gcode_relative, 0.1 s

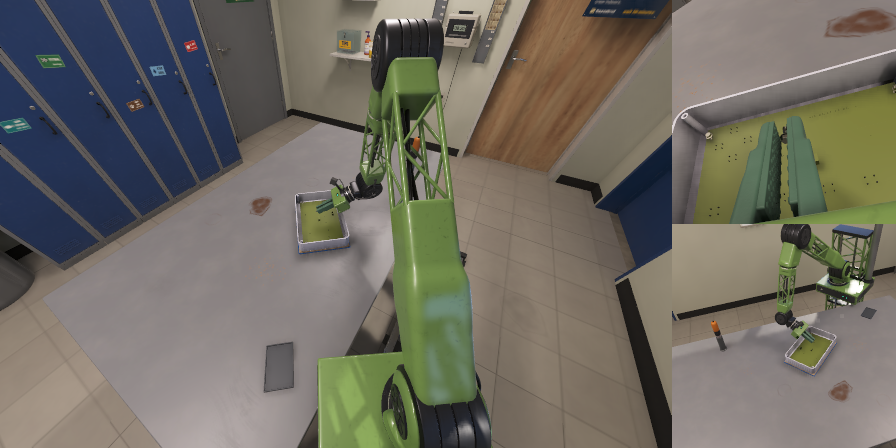R 734 221 91, -7 88 -47, 100 7 -1, 8. Base. Head -4 46. Camera 20 189 745, 69 -5 -72, -7 -100 0

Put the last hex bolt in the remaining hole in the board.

G91 G1 X6.4 Y-2.3 Z-2.4 A-3.2 B-0.1 C0.9 S0.0
